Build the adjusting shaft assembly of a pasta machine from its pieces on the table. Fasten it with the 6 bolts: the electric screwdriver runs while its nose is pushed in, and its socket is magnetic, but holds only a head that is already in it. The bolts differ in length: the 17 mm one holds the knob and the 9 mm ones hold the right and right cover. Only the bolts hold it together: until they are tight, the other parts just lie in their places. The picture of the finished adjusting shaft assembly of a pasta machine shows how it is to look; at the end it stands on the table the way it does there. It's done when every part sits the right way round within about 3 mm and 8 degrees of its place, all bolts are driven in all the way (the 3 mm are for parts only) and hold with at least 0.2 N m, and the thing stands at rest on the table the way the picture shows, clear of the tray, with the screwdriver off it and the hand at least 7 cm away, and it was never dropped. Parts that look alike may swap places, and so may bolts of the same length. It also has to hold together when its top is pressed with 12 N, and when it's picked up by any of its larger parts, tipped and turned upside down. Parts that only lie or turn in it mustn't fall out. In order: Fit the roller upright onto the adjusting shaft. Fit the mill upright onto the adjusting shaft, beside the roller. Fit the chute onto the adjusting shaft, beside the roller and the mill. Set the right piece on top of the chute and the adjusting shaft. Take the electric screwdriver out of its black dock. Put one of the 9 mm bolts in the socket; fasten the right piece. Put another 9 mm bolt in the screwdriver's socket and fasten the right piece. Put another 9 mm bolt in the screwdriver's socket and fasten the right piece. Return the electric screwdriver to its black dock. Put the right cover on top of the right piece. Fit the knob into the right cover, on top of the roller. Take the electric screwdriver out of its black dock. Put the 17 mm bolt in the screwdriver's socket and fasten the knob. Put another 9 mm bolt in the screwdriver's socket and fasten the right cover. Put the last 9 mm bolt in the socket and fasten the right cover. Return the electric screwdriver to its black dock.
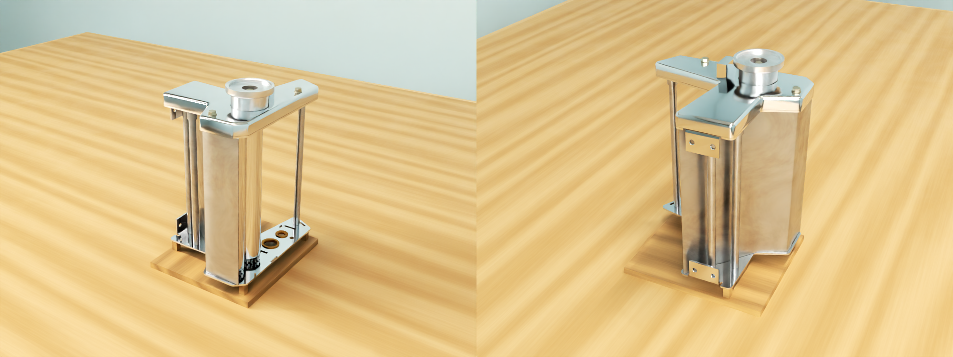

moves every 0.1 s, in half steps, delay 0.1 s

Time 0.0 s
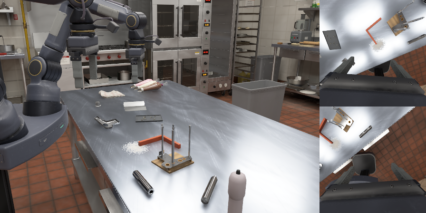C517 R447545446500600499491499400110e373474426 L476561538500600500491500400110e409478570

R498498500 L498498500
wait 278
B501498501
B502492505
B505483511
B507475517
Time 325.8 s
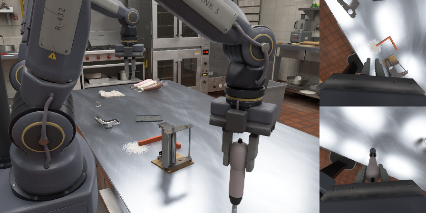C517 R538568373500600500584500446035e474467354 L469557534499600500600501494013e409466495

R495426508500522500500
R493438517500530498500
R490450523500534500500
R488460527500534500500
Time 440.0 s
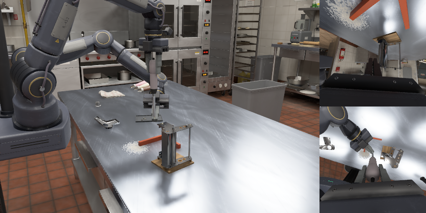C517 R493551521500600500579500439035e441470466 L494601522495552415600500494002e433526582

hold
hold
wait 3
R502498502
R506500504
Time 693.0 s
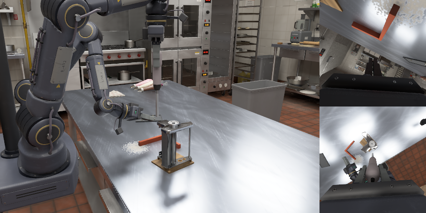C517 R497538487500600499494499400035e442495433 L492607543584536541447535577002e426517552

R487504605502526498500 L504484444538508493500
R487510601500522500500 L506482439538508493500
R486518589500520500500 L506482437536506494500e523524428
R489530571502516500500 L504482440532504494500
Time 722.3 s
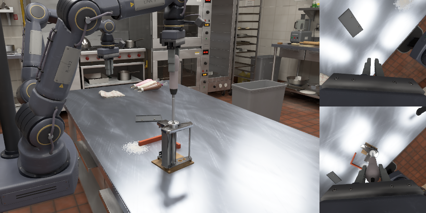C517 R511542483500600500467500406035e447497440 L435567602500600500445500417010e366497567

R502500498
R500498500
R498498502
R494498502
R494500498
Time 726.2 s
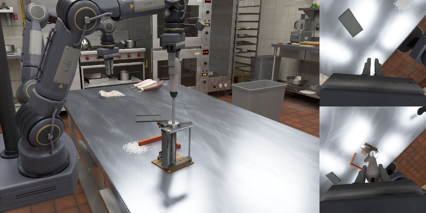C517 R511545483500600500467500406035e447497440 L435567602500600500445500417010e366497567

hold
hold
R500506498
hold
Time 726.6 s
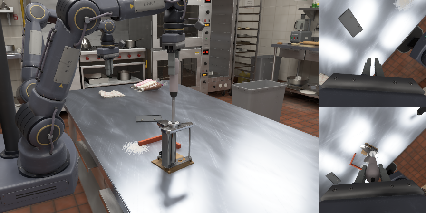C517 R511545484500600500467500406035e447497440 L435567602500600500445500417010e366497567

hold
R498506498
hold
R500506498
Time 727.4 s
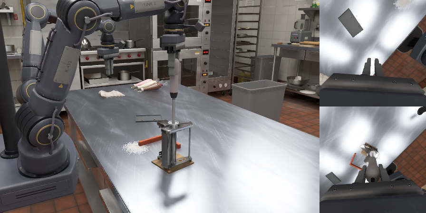C517 R511545483500600500467500406035e447497440 L435567602500600500445500417010e366497567

hold
hold
hold
R498508498
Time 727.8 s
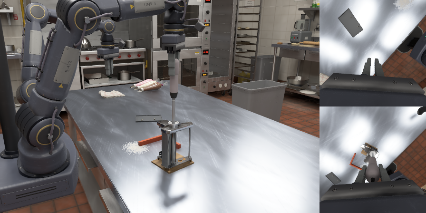C517 R511545484500600500467500406035e447497440 L435567602500600500445500417010e366497567

hold
hold
hold
hold
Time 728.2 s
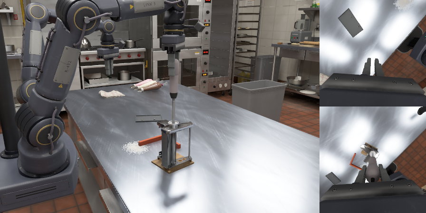C517 R511546483500600500467500406035e447497439 L435567602500600500445500417010e366497567

hold
hold
R500508498
hold
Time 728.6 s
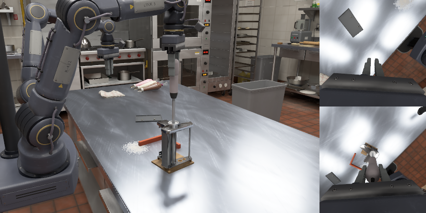C517 R511546483500600500467500406035e447497439 L435567602500600500445500417010e366497567

hold
hold
hold
hold
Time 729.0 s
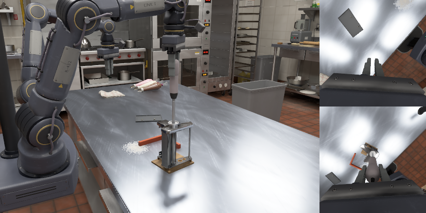C517 R511546483500600500467500406035e447497439 L435567602500600500445500417010e366497567

R498508500
hold
hold
hold
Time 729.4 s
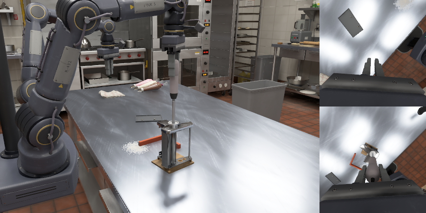C517 R511546484500600500466500406035e447497439 L435567602500600500445500417010e366497567

hold
hold
R500508498
hold
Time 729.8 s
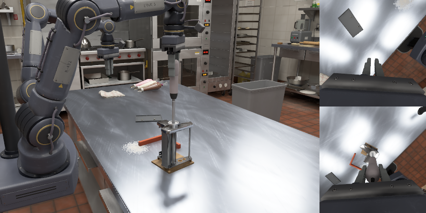C517 R511546484500600500467500406035e447497439 L435567602500600500445500417010e366497567

hold
hold
hold
hold
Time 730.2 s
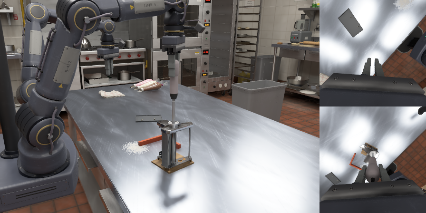C517 R511546483500600500467500406035e447497439 L435567602500600500445500417010e366497567

hold
hold
R498508498
hold
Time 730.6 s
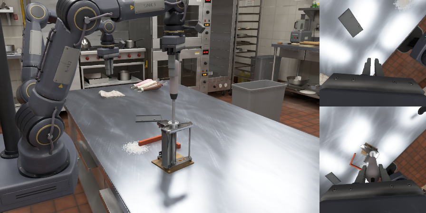C517 R511546483500600500467500406035e447497439 L435567602500600500445500417010e366497567

hold
R500506500
hold
hold
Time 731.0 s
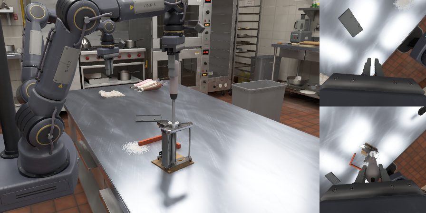C517 R511547484500600500467500406035e447497439 L435567602500600500445500417010e366497567

R498508498
hold
hold
hold
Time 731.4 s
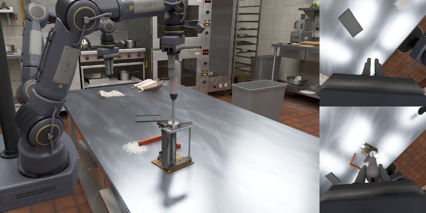C517 R511547483501600500467500406035e447497439 L435567602500600500445500417010e366497567

hold
hold
hold
hold
Re495496512
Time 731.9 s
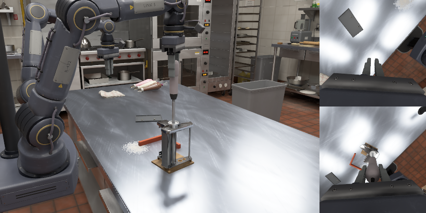C517 R511547483501600500466500406035e447497439 L435567602500600500445500417010e366497567

hold
hold
hold
hold
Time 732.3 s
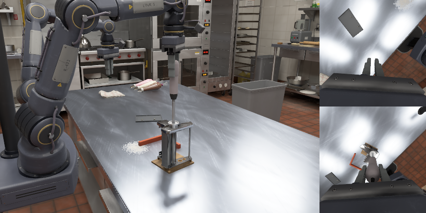C517 R511547483501600500467500406035e446496441 L435567602500600500445500417010e366497567

hold
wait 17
L510508501500492500505
L532526506500482500500
L549540509500472500500
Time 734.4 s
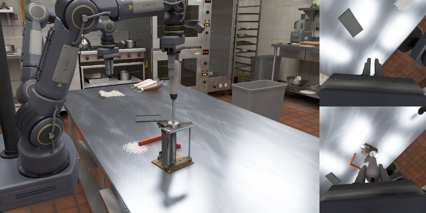C517 R511547483501600500466500406035e446496441 L437569603500600500448500415010e369497569

R500506500 L555544510500464500500
L553542508500460500497
L551540507502462500500
L547538507502462500500
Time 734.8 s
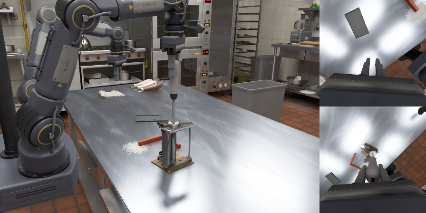C517 R511547484500600500467500406035e446496441 L448578605500600500471500404015e380501574

L545536507500460498500
L545536507500460498500
L543534507500462500500
L543534507500462500500
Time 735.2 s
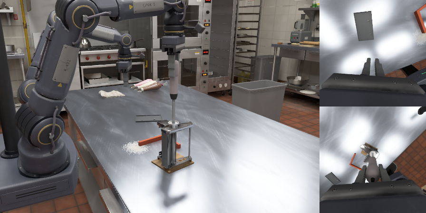C517 R511547483500600500466500406035e446496441 L456585606500600500495500400012e387504576

L540534505500460500500
L539532507502460500500
L541532507502460498500
L543534507500462498500
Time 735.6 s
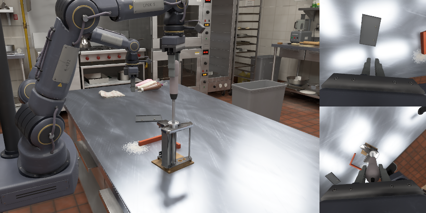C517 R511547483500600500466500406035e446496441 L465592608499600500523500403012e397509577

L541534507500462500500
L541534507500462500500
L543534507502460500500
L545536507502460500500
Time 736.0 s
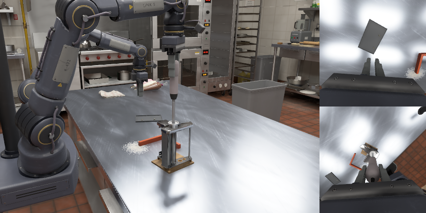C517 R511547483500600500467500406035e446496441 L474599610499600500549500413012e407515578

L547540507500462498500
L549542509500462498500
L553546510500462500500
L549546507500468500500
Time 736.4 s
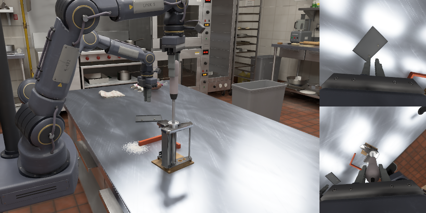C517 R511547483500600500467500406035e446496441 L484607612500600500571500430012e417524578

L538548505502476500500
L522536505502484498500
L510518501
hold
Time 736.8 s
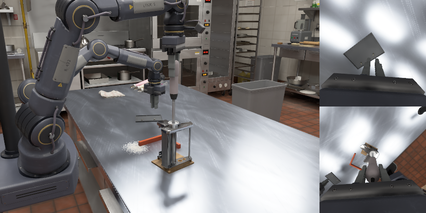C517 R511547483500600500467500406035e446496441 L492617613499600500583501444012e426535578

hold
L498498498500500500500
hold
hold
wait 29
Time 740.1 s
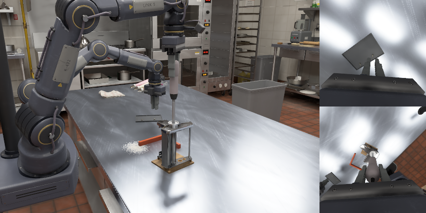C517 R511547483500600500466500406035e446496441 L492617613500600500583500445012e426535578

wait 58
L500514500
L500536500500502500500
L498554500500504500500
L498560500500504500500
L498554500
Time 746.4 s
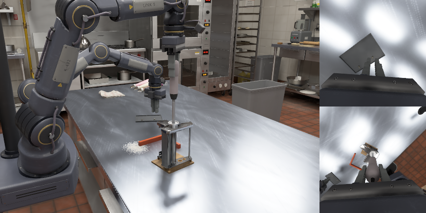C517 R511547483500600500466500406035e446496441 L492625613500600500582500443012e427540580

L500540500500502498500
L500522500
hold
L498500498
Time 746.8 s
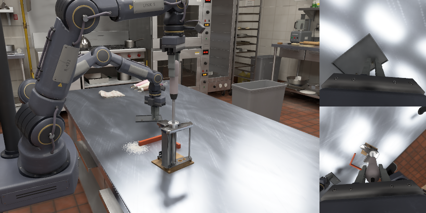C517 R511547483500600500466500406035e446496441 L492632613500600500582500442012e428543580

L498500498500500500488
hold
hold
hold
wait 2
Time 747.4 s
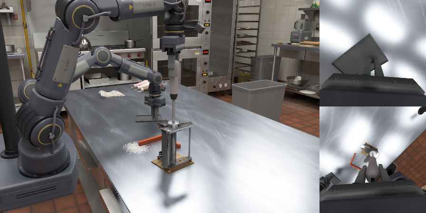C517 R511547483500600500466500406035e446496441 L492633613500600500582500442006e428543580

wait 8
L496498500
L486488505
L473480512
L455480523
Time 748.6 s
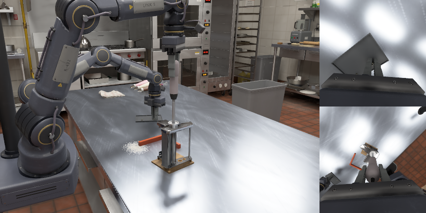C517 R511547483500600500466500406035e446496441 L491632613500600500582500442006e428542581

L442490528
L438498530
L446502526
L461510519
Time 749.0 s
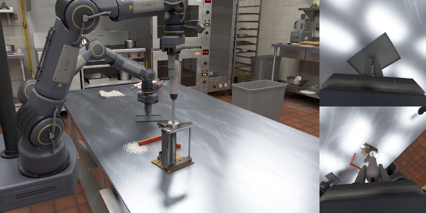C517 R511547483500600500466500406035e446496441 L481630619500600500582500442006e421535584

L480516507
L492512503
hold
hold
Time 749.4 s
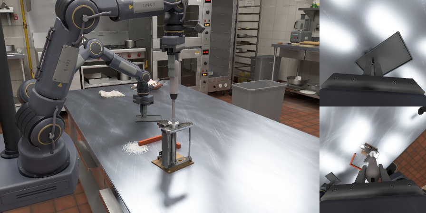C517 R511547483500600500466500406035e446496441 L476633621500600500582500442006e418534586

hold
L500498498500500500515
L500498498500500500506
hold
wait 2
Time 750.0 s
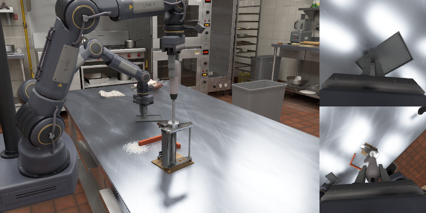C517 R511547483500600500466500406035e446496441 L476633622500600500582500442019e418534586

hold
hold
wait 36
L498480498
L496456496500500500503
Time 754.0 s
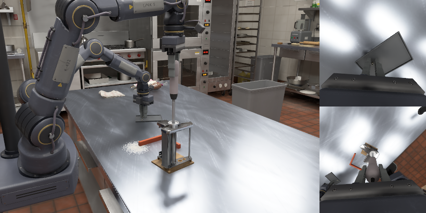C517 R511547483500600500466500406035e446496441 L476633622500600500582500442012e418534586

L495438492
L491438487
L491444485
L491454487502500502494e483474493
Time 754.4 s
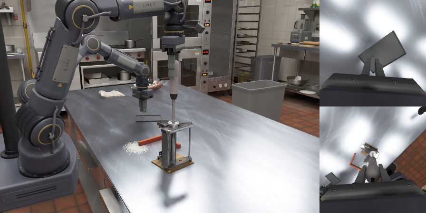C517 R511547483500600500466500406035e446496441 L475622620500600500582500442015e415528584

L493476488
L493498492500500500500
L496508494500500500504
hold
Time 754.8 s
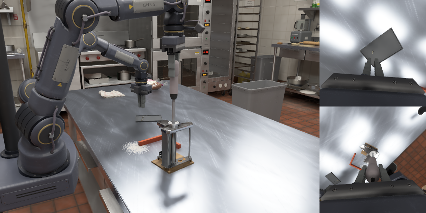C517 R511547483500600500466500406035e446496441 L474617618500600501582500442009e413524583

L500500498500500500500
L498498500
hold
hold
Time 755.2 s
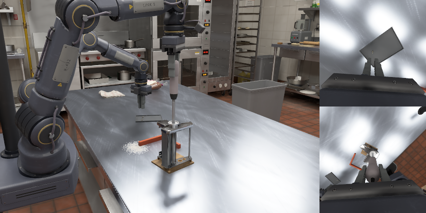C517 R511547483500600500466500406035e446496441 L474618618500600501582501442009e413524583

hold
hold
hold
hold
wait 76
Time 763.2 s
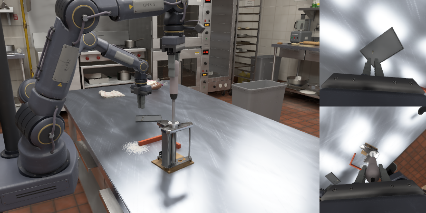C517 R511547483500600500466500406035e446496441 L474618618500600501582501442009e413524583

hold
hold
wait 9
R498504498 L500504498
R498498498 L500520498
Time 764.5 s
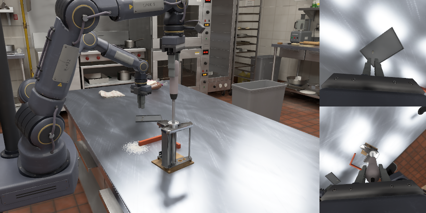C517 R511547483500600500466500406035e446496441 L474618618500600501582501442009e413524583

R498488498 L498538498
R498482500 L498552498
R498472500 L498558498500498498500
R496456498 L496548498
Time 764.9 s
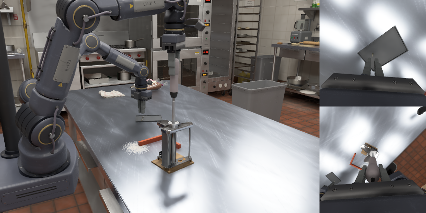C517 R511543484500600500466500406035e446496441 L474628618500600500582500443009e415529584

R496452498 L496532500
R498468498 L498516498
hold
hold
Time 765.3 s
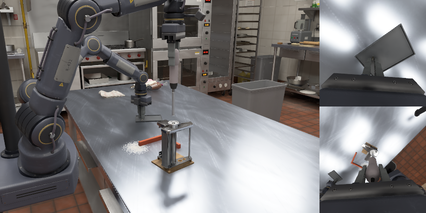C517 R511537484500600500467500406035e446496442 L473632618500600500582500443009e416531585

hold
hold
L498498500498502500500
L498500500498502500491
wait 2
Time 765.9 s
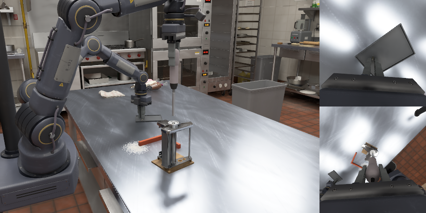C517 R511537483500600500466500406035e446497442 L473632618500600499582500442009e416531586

hold
hold
hold
hold
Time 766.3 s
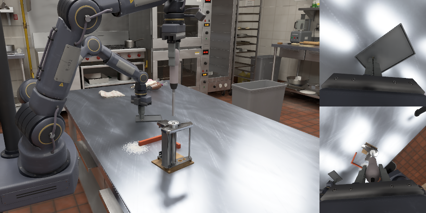C517 R511537483500600500466500406035e446496442 L473633618500600499582500442002e416531586

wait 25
L498496498
L500480496500504500500
L501462490498506500500
L504456472492516497500
L509464453486524495500
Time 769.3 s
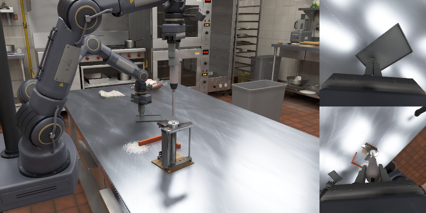C517 R511537483500600500466500406035e446496442 L474629617500600499580499441002e415529585

L510474443483530493500
L512480441481532491500
L510482441481532489500
L508484445481532489500
